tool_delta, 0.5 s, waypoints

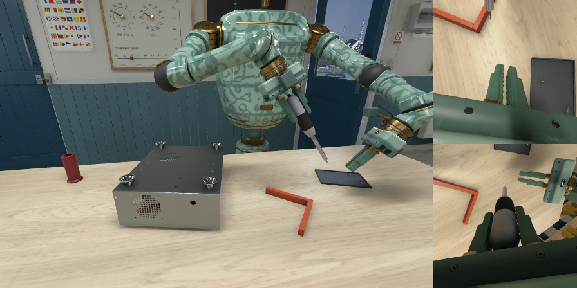R 221 117 536, 53 83 -17, 84 -50 19, 31. L 383 265 517, -59 80 7, 33 16 93, 7. Base. Camera 364, 0 35 94, 100 1 0

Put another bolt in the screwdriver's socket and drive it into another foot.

R420370396540519500469 L471534498485476560502 B500500500
